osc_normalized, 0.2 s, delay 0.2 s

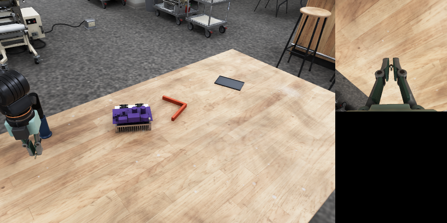R 677 315 150, -4 2 -100, 45 89 0, 8. Base. Camera 1329 274 723, -60 52 -61, 63 78 4

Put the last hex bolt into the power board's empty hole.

[-0.029, 0.112, -0.007, 0.070, 0.118, -0.094, 0.99, 0.000, 0.000, 0.000]
